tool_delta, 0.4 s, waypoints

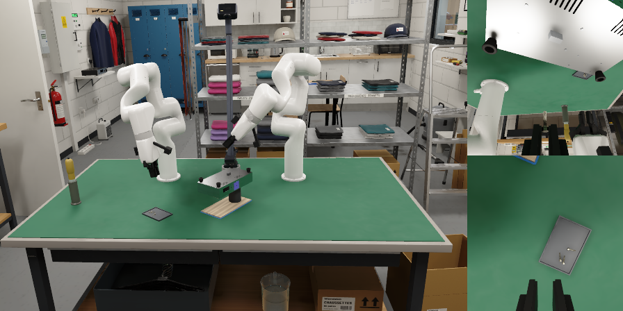R -363 610 1645, 18 98 -3, -28 2 -96, 14. L -37 509 1698, -65 74 16, -25 -1 -97, 6. Camera 797, -1 32 95, 100 3 0

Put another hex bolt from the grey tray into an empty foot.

R466531566499466500500 L581468487500518500494
